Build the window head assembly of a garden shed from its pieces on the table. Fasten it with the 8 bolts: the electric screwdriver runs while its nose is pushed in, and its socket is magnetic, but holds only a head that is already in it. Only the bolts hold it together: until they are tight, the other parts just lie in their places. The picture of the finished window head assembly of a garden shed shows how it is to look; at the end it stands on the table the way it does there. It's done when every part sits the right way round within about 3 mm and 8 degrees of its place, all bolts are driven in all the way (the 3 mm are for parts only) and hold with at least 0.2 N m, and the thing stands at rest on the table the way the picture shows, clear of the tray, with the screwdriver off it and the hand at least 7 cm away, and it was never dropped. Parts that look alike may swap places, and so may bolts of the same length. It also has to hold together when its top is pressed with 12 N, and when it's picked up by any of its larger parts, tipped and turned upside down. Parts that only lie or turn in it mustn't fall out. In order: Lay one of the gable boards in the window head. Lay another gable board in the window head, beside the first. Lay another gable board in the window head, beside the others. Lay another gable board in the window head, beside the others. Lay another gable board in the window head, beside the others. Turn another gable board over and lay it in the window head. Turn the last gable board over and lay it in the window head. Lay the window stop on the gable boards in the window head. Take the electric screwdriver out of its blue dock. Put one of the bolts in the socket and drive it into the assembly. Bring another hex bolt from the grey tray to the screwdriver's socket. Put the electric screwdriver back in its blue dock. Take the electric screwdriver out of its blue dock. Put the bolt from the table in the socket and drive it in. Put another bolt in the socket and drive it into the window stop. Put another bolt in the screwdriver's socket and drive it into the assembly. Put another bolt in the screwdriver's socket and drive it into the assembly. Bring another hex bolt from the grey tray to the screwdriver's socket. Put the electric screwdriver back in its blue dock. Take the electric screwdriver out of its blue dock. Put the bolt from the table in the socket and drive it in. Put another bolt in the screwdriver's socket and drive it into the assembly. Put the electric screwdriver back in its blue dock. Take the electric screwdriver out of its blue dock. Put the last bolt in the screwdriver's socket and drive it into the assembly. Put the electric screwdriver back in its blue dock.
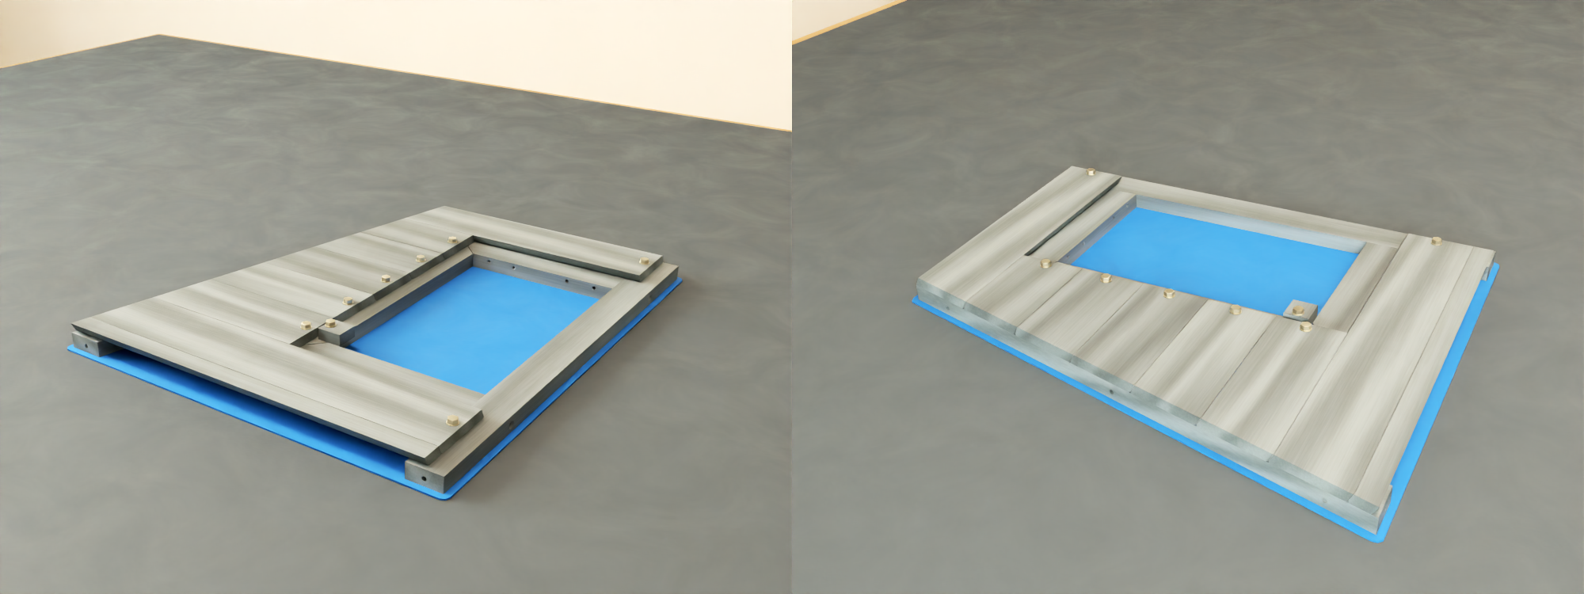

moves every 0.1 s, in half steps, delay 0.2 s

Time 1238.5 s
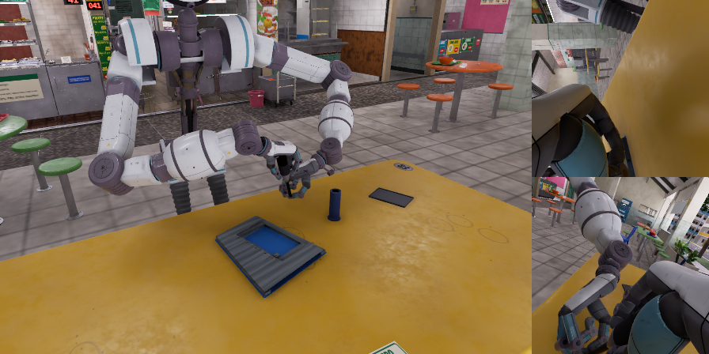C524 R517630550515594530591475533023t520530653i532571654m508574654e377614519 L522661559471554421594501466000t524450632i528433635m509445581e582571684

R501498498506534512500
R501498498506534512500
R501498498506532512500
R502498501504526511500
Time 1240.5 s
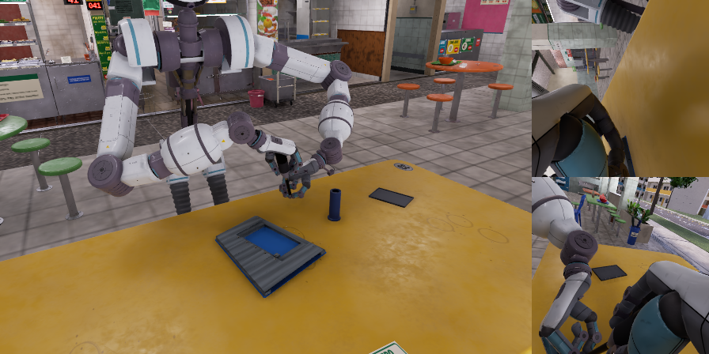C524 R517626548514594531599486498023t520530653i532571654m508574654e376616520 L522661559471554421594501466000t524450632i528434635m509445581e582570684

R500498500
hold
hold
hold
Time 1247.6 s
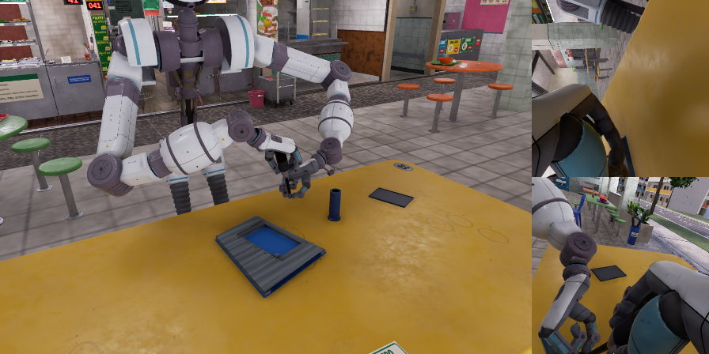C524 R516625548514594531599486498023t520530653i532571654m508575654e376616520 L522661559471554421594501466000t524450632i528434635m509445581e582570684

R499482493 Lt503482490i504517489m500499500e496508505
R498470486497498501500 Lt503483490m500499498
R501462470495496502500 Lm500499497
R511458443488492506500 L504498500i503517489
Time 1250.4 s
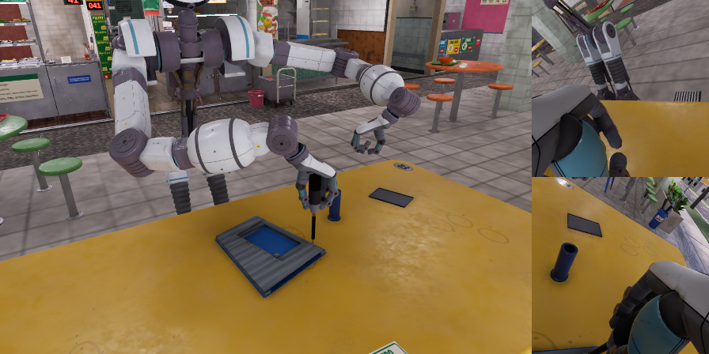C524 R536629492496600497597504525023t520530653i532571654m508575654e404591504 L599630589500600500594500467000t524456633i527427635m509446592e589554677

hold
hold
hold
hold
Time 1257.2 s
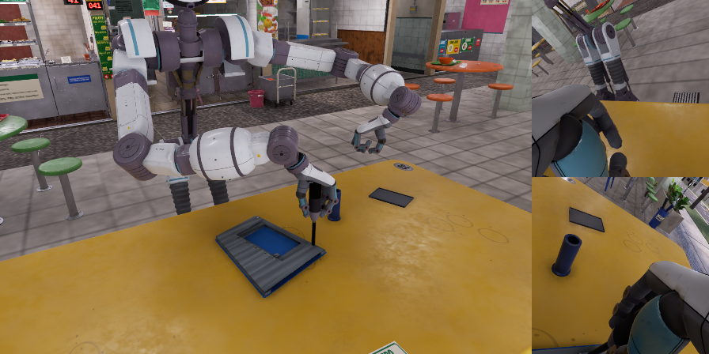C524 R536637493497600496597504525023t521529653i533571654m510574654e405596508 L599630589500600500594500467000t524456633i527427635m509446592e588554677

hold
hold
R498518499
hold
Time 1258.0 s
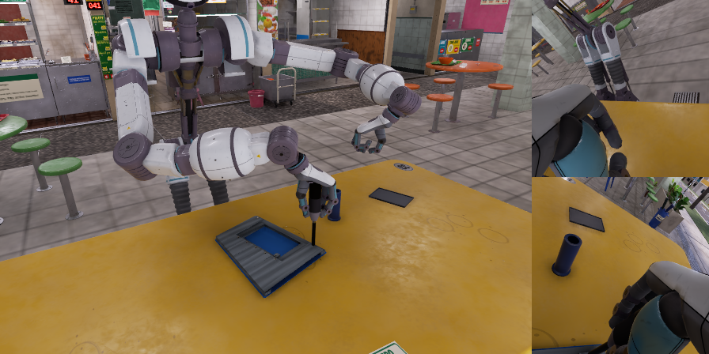C524 R536637493497600496597504525023t521529653i533571654m510574654e405596508 L599630589500600500594500467000t524456633i527427635m509446592e588554677

hold
hold
R498518499
hold
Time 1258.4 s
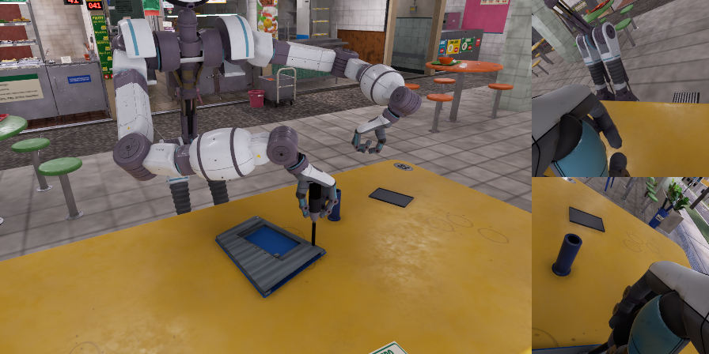C524 R536637493497600496597504525023t521529653i533571654m510574654e405596508 L599630589500600500594500467000t524456633i527427635m509446592e588554677

hold
hold
R497518501
hold
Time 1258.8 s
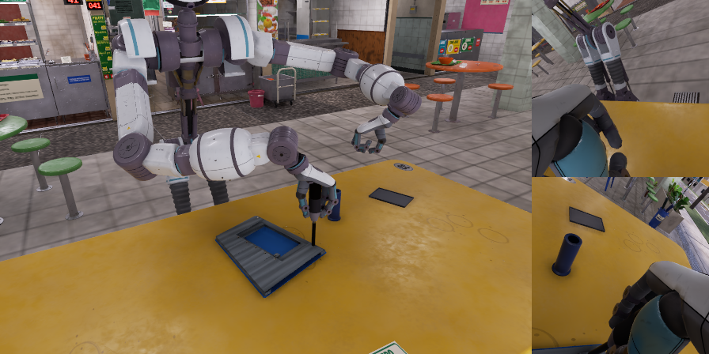C524 R536637493497600496597504525023t521529653i533571654m510574654e405596508 L599629589500600500594500467000t524456633i527427635m509446592e588554677

hold
hold
R498518499
hold
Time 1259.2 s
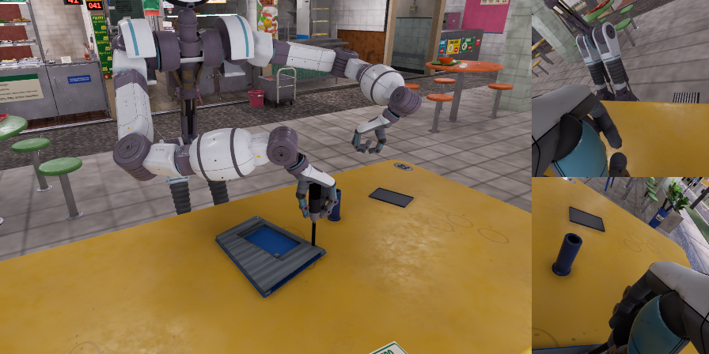C524 R536637493497600496597504525023t521529653i533571654m510574654e405596508 L599629589500600500594500467000t524456633i527427635m509446592e588554677

hold
R497518501
hold
hold
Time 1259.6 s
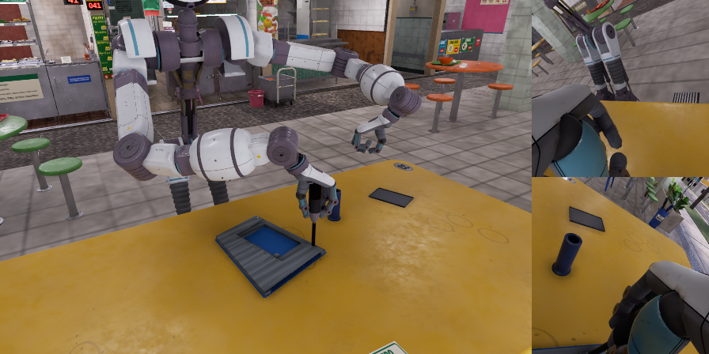C524 R536637493497600496597504525023t521529653i533571654m510574654e405596508 L599629589500600500594500467000t524456633i527427635m509446592e589554677

R498518499
hold
R497518501
hold
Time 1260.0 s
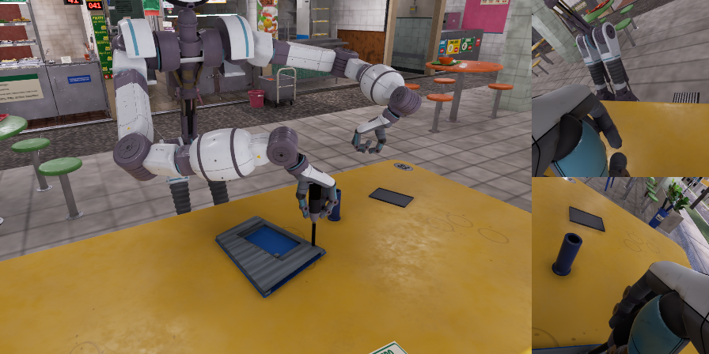C524 R536638493497600496597504525023t521529653i533571654m510574654e405596508 L599629589500600500594500467000t524456633i527427635m509446592e589554677

hold
R498520499
hold
hold
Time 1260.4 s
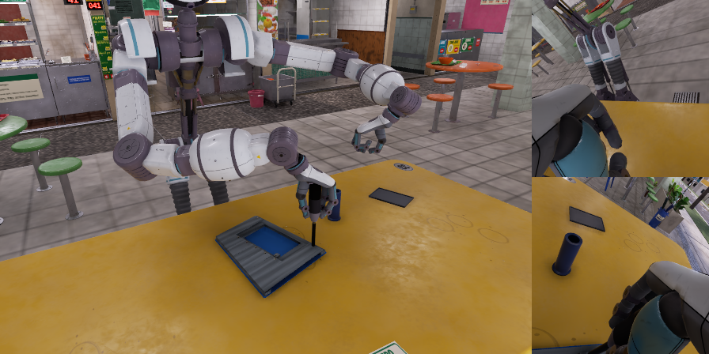C524 R536638493497600496597504525023t521529653i533571654m510574654e405596508 L599629589500600500594500467000t524456633i527427635m509446592e589554677

hold
hold
hold
hold
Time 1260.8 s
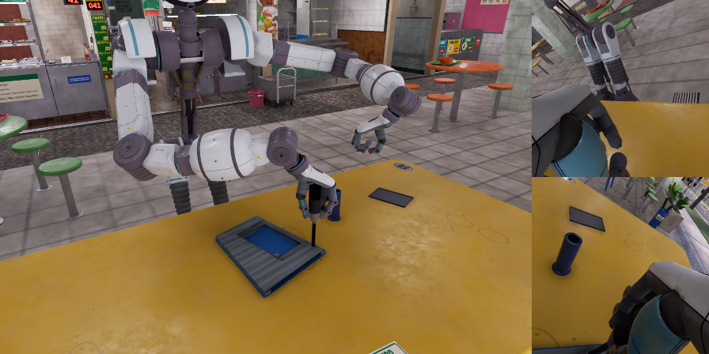C524 R536638493497600496597504525023t521529653i533571654m510574654e405596508 L599629589500600500594500467000t524456633i527427635m509446592e589554677

hold
hold
R498518499i498487495
hold
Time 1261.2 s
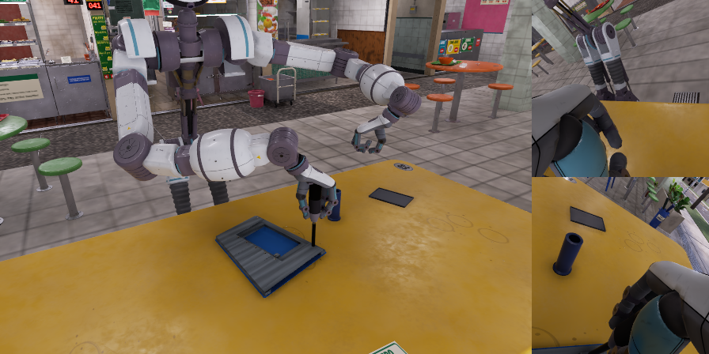C524 R536638493497600496597504526023t519529653i533570653m510575654e405596508 L599629589500600500594500467000t524456633i527427635m509446592e588554677

hold
Rt506533490
hold
R497516501
R497512501
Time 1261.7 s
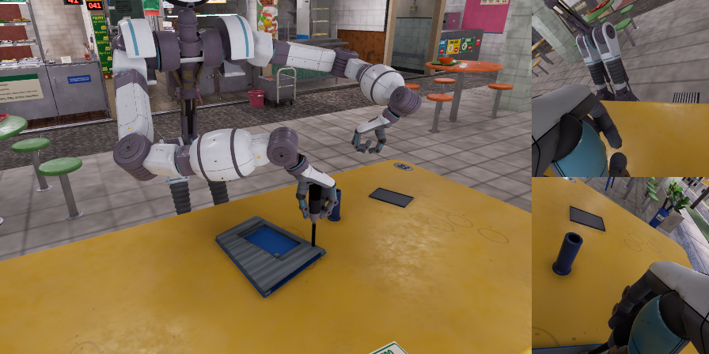C524 R536638493497600496597504525023t520529653i534570653m510575654e405596508 L599629589500600500594500467000t524456633i527427635m509446592e589554677

R497508501502496501500
R497506501502492501500t506533490m498482492
R497502501502490501500
R496502500502488501500
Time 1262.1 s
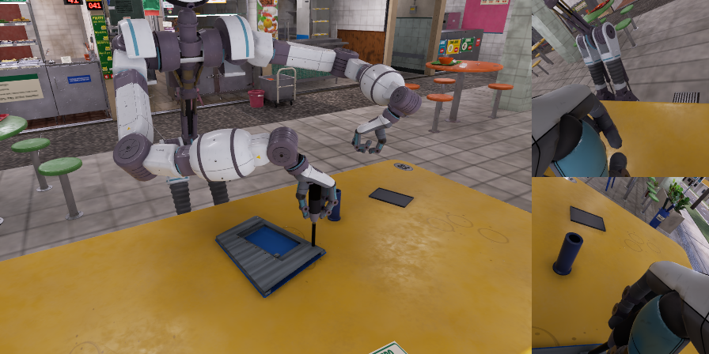C524 R536638493497600496596504527023t520529653i534570653m510575654e405596508 L599630589500600500594500467000t524456633i527427635m509446592e589554677

R497500501502490501500
R497500501504494502500
R498496499504500502500t506533490
R498490499502504501500
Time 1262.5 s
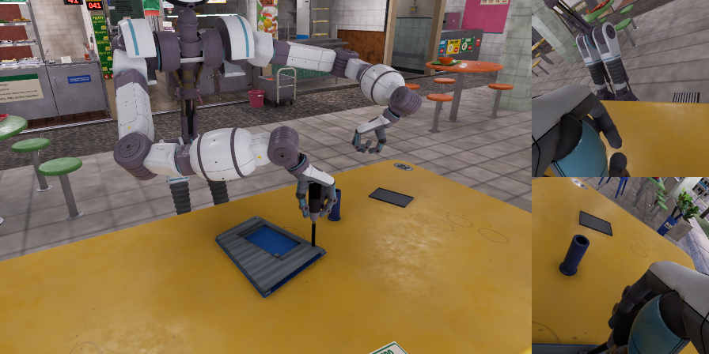C524 R536637493497600495594504534023t521529653i534570654m510575654e406595507 L599630589500600500594500467000t524456633i527427635m509446592e589554677

R499490502502504501500
hold
R499496502
hold
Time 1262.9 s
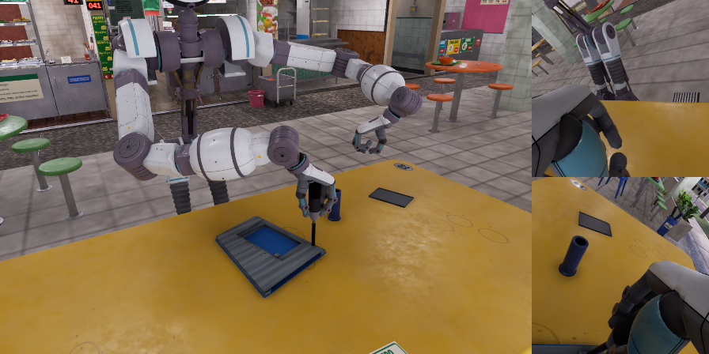C524 R536636492497600497594504533023t522529653i534570654m510575655e406595507 L599629589500600500594500467000t524456633i527427635m509446592e589554677

hold
hold
hold
Rt504533490
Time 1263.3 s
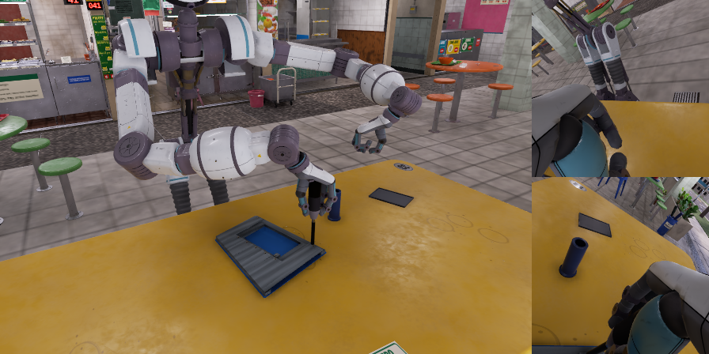C524 R536635493497600497594504533023t522529653i534570654m510575655e406595507 L599630589500600500594500467000t524456633i527427635m509446592e589554677

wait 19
Rt503533490
hold
hold
hold
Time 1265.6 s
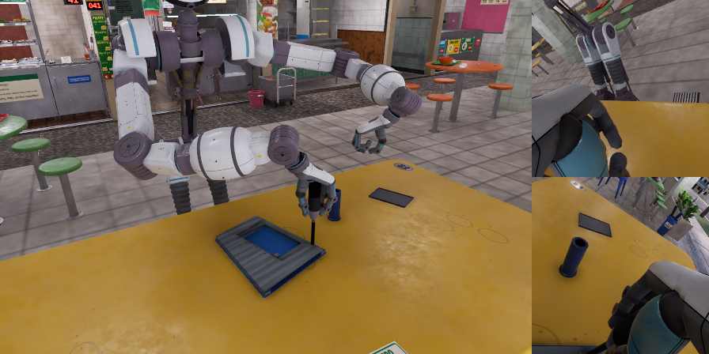C524 R536636493497600497594504533023t522529653i534570654m510575655e406595507 L599630589500600500594500467000t524456633i527427635m509446592e589554677

hold
hold
hold
hold
Ri497486494
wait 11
R500492500
R500484500
R500468500
R503454504499502502500
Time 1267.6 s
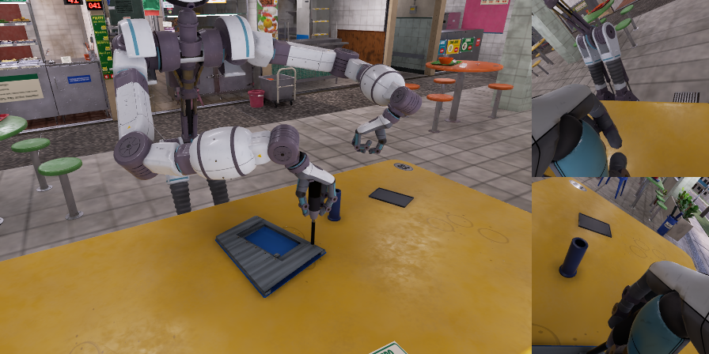C524 R536634493497600497594504533023t522529653i534570654m510575655e406594507 L599630589500600500594500467000t524456633i527427635m509446592e589554677

R513432515504504506500
R526416530511506510500
R537412544513508510500
R542422555510508511500e556456498
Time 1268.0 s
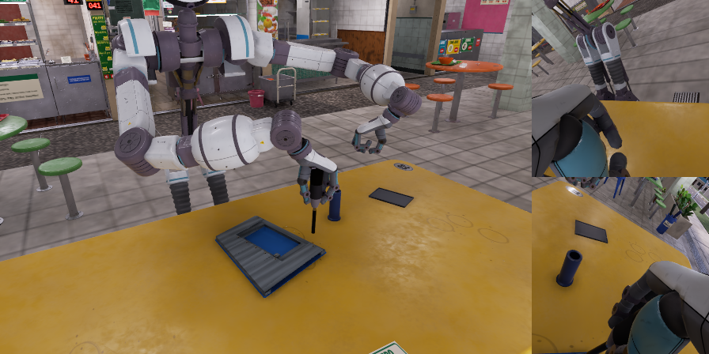C524 R538621496493600501595506530023t522529653i534570654m510575655e411589505 L599630589500600500594500467000t524456633i527427635m509446592e588554677

R543428563506506510500
R544430565506508507500
R544440571503508504500
R545448579499508502500
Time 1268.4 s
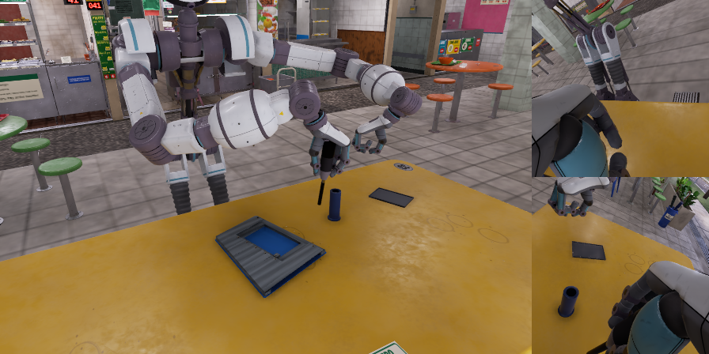C524 R548605509487599508596511525023t522529653i534570654m510575655e423580506 L599630589500600500594500467000t524456633i527427635m509446592e589554676

R543472587495510497500
R540496589492512494500
R530518583488512492500
R523528568487512490500e506522516
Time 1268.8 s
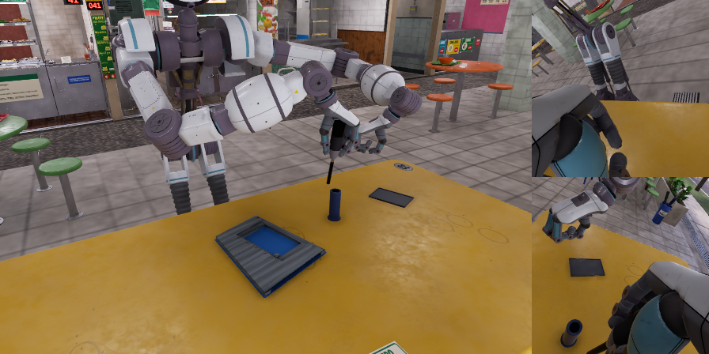C524 R558600529489599505598510516023t522529653i534570654m510575655e432580509 L599630589500600500594500467000t524456633i527427635m509446592e588554676

R517524552489510490500
R513510537493506492500
R509500522495504496500
R506498512497502496500
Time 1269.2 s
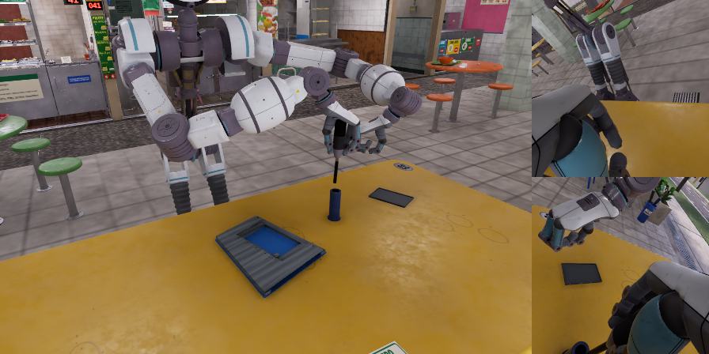C524 R562604539494600498599506509023t522529653i534570654m510575655e433583513 L599630589500600500594500467000t524456633i527427635m509446592e588554676

R502496505
Ri496485494
hold
hold
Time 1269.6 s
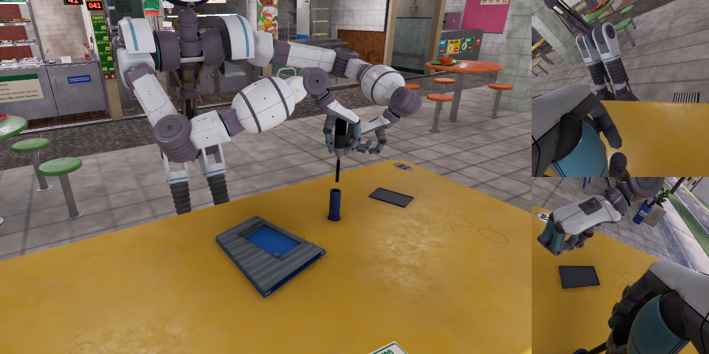C524 R562604540496600497600504508023t522529653i534570654m510575655e434584513 L599630589500600500594500467000t524456633i527427635m509446592e588554676

Ri497485494
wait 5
R499502502
R499508502
R498516504
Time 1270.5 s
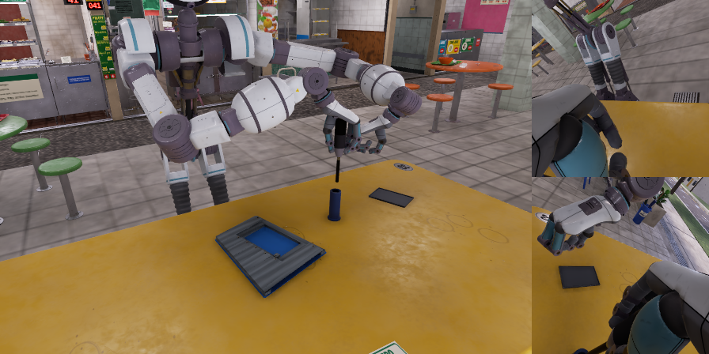C524 R562605540496600497600504509023t521529653i533571654m510575655e434584513 L599630589500600500594500467000t524456633i527427635m509446592e588554677

R496522505498500499500
R496520505
R497512501
hold
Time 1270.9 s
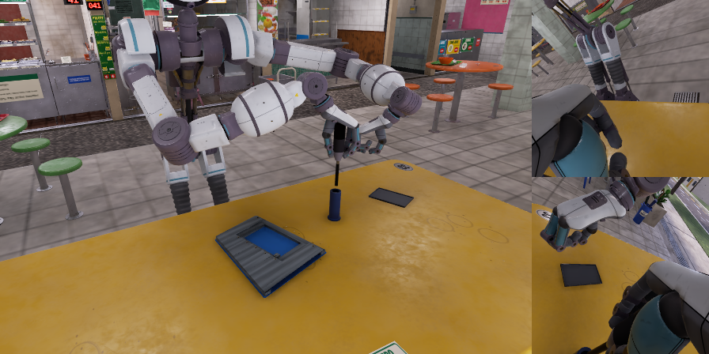C524 R562609541496600496600504509023t521529653i533571654m510575655e432587514 L599630589500600500594500467000t524456633i527427635m509446592e588554676

R497500501
hold
hold
hold
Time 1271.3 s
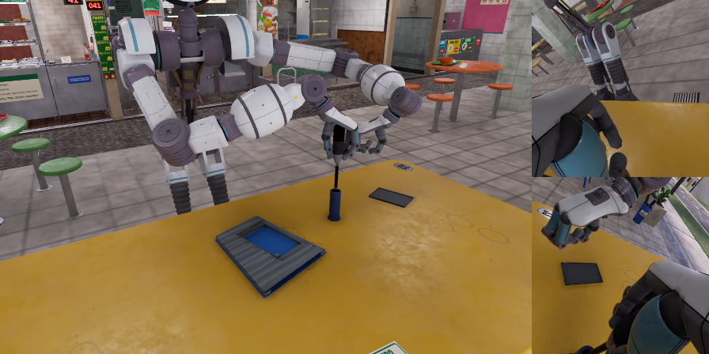C524 R561610541496600496600504508023t521529653i533571654m510575655e432587514 L599630589500600500594500467000t524456633i527427635m509446592e588554677

hold
R500500500
R500504500
R500506500
R500506500t503532490
R499506502
R499508502
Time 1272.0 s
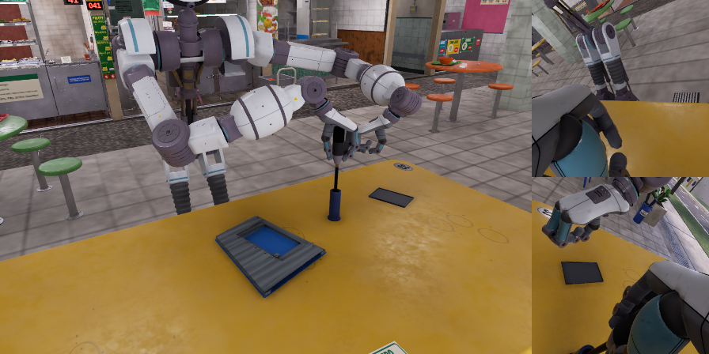C524 R561611541496600496600504508023t521529653i533571654m510575655e432588514 L599630589500600500594500467000t524456633i527427635m509446592e588554676

R500506500
R500506500
R499506502m498482491
R499506502
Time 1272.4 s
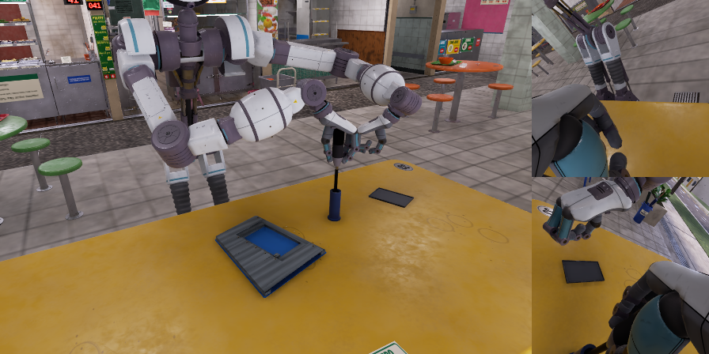C524 R561614541496600496600504508023t521529653i533571654m510575655e431589515 L599630589500600500594500467000t524456633i527427635m509446592e588554677

hold
hold
R498498499
Rt502532490
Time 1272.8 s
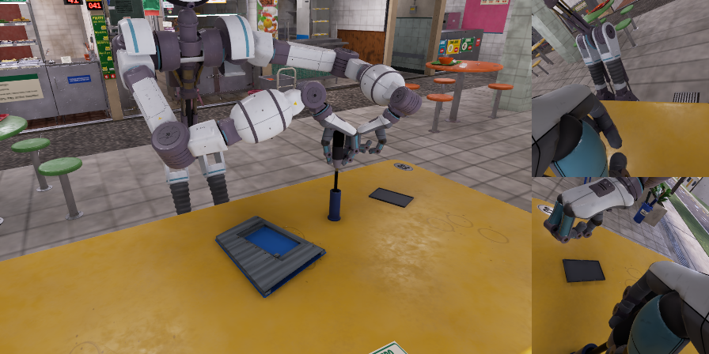C524 R561615541496600496600504508023t521529653i533571654m509575655e431590515 L599630589500600500594500467000t524456633i527427635m509446592e588554677

hold
R501500503
R501506503
R500516500
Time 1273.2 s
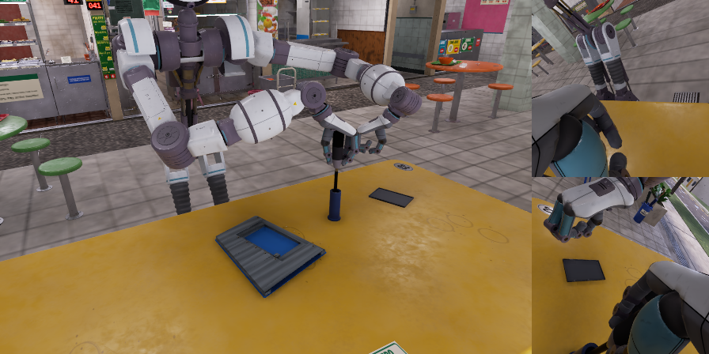C524 R561615541496600496600504508023t521529653i533571654m509575655e431590515 L599630589500600500594500467000t524456633i527427635m509446592e588554676

R500530500
R499542502
R500548504
R498548504e492518507
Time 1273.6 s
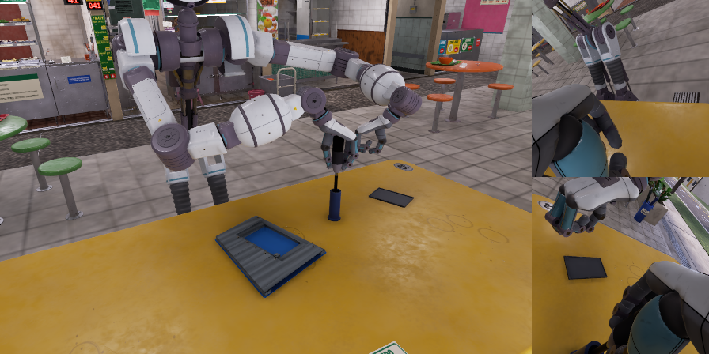C524 R561623542496600496600504508023t521529653i533571654m509575655e430593517 L599630589500600500594500467000t524456633i527427635m509446592e588554677

R499548502
R501542498
R501528498
R500516500
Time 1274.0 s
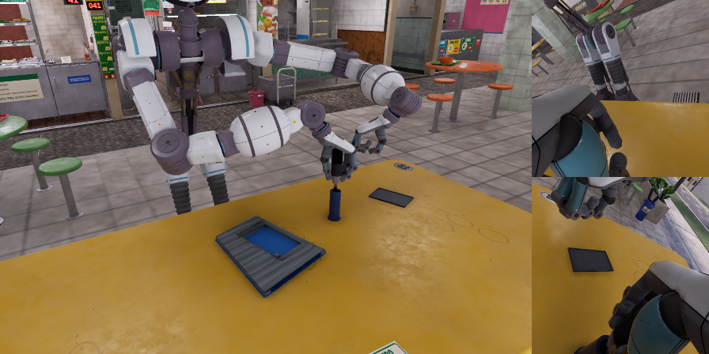C524 R561633542496600496600504508023t521529653i533571654m509575655e428597519 L599630589500600500594500467000t524456633i527427635m509446592e588554677

hold
hold
hold
hold
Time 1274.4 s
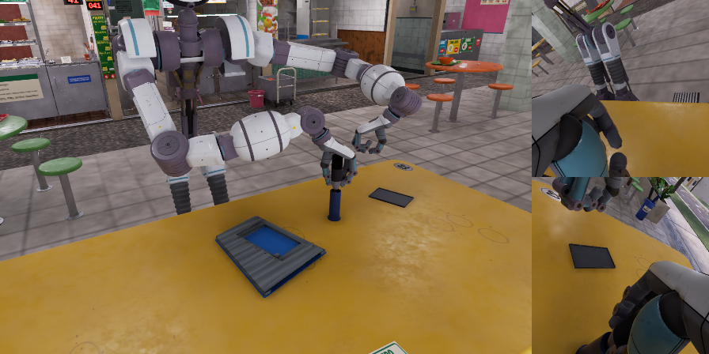C524 R562635542496600496600504508023t521529653i533571654m509575655e428598519 L599630589500600500594500467000t524456633i527427635m509446592e588554677

hold
R500500500
R500504500
R500508500
R499508502
R499508502
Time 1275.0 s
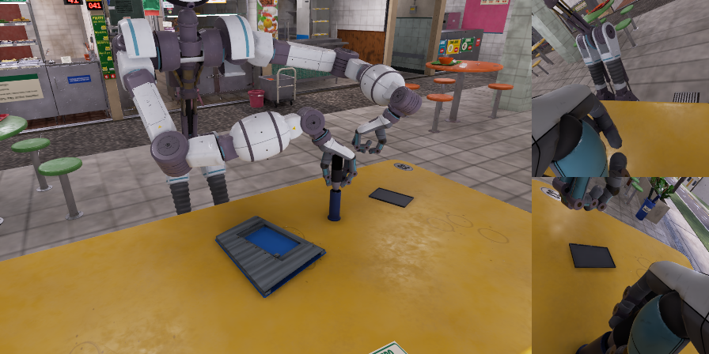C524 R562636542496600496600504508023t521529653i533571654m509575655e427599519 L599630589500600500594500467000t524456633i527427635m509446592e588554677

R498508499
R499508497
R500508500
R502508501
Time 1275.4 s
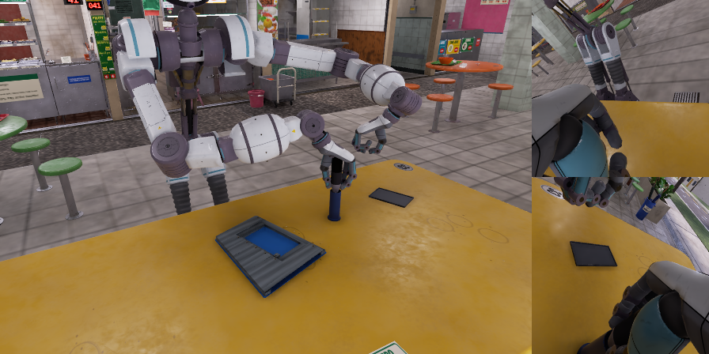C524 R561639541496600496600504508023t521529653i533571654m509575655e427600520 L599630589500600500594500467000t524456633i527427635m509446592e588554676

R499508502
R500496500
R499496502
hold
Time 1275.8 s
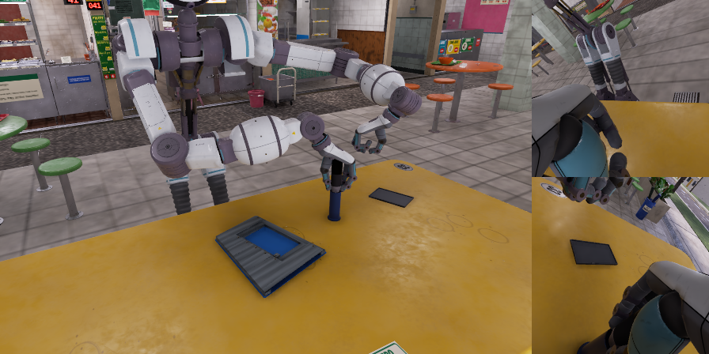C524 R562640541496600496600504508023t521529653i533570654m509575654e427600520 L599630589500600500594500467000t524456633i527427635m509446592e588554676

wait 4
R501500503t501518496i499492497m499490496
Rt500502500i500499500m500499500
Rt500499500i500501500m500501500
hold
R499500502i500501500m500501500
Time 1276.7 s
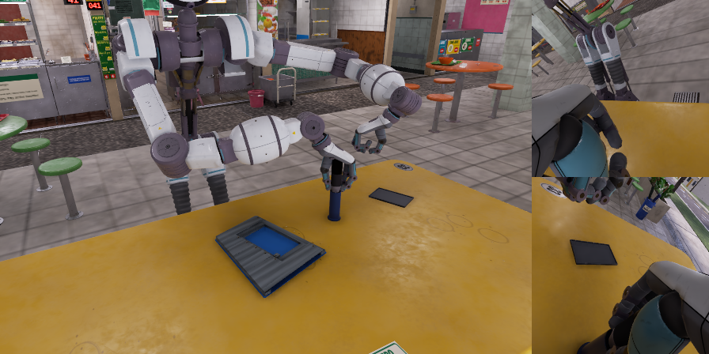C524 R562640541496600496600504508027t520527653i533572654m509576655e427600520 L599630589500600500594500467000t524456633i527427635m509446592e588554676

Rt500500499i500501500
Rt501497500i500505500m500504500
Rt501495500i500513500m500512499
Rt501492500i500517500m500517498
Rt501490500i500517500m500514499
Rt501491500m500507500
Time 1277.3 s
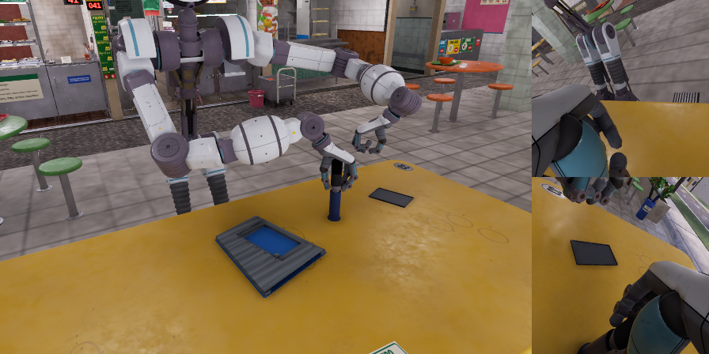C524 R562640542496600496600504508039t521523653i533580654m509584654e427600520 L599630589500600500594500467000t524456633i527427635m509446592e588554677

hold
Rt500501501
Rt499503500
Rt499504500
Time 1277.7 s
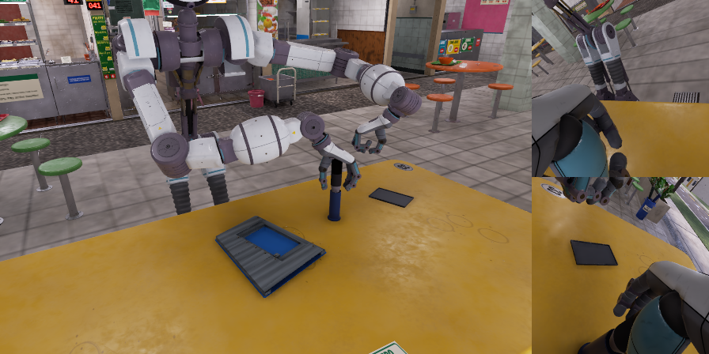C524 R562640542496600496600504508060t522514653i533594654m509594654e427600520 L599630589500600500594500467000t524456633i527427635m509446592e588554676

hold
Rt500502500
Rt500499500i500503500m500502500
R500498500
R500494500t500497500m500503500
R498482499t500493500i500505500m500505500
R498470499t500497500i500502500m500502500
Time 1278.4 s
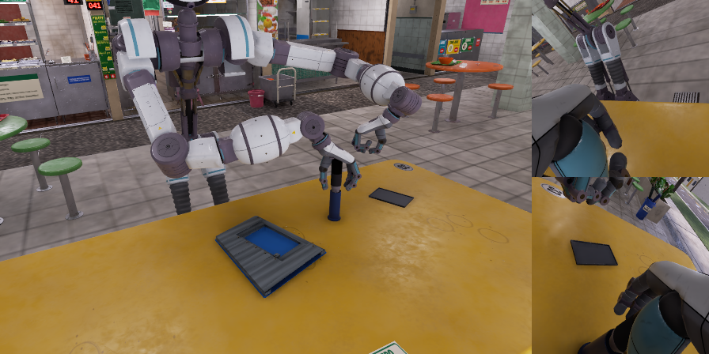C524 R562639542496600496600504508060t521516653i533597654m509596654e427600520 L599630589500600500594500467000t524456633i527427635m509446592e588554677

R498454499t500495500i500504500m500504500
R499440502i500504500m500504500
R501428503t500498500
R502426501t500501500
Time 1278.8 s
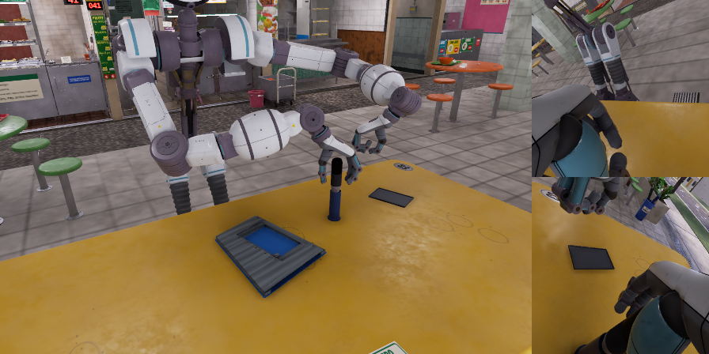C524 R561629542496600496600504508070t521510653i533601654m509601654e428597518 L599630589500600500594500467000t524456633i527427635m509446592e588554677

R501426498
R501430498t500503500
R501444498e513466486
R500462500
